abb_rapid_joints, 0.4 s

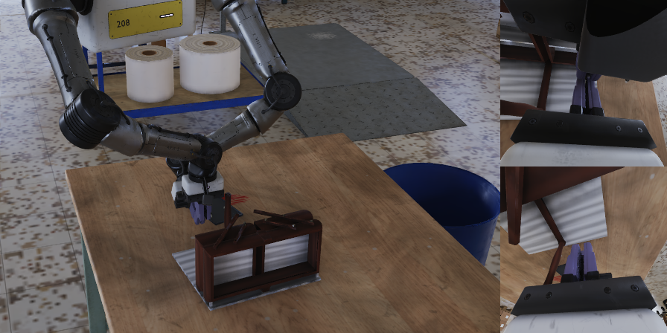R joints 61 13 -116 95 56 -64 -68, 352 -2 158, 0 1 -100, -26 -96 -1, 6. L joints 39 15 -122 94 -33 -82 -63, 323 5 128, 85 -22 -48, -25 -97 0, 2. Torso joints 583. Base. Camera 1778 -906 1174, -71 52 -46, 58 81 2
T_ROB_R: MoveAbsJ [61.2,12.7,-115.8,94.6,55.6,-63.9,-68.1], vmax, fine, tool0;
T_ROB_R: g_MoveTo 6.0;
T_ROB_L: MoveAbsJ [39.3,15.3,-122.5,94.1,-33.1,-82.0,-63.2], vmax, fine, tool0;
T_ROB_L: g_MoveTo 2.0;
Set_torso [582.6];
Set_base [0.0,0.0,0.0];

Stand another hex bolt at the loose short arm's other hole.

T_ROB_R: g_MoveTo 0.0;
T_ROB_L: g_MoveTo 14.0;
Set_base [0.1,0.2,0.0];
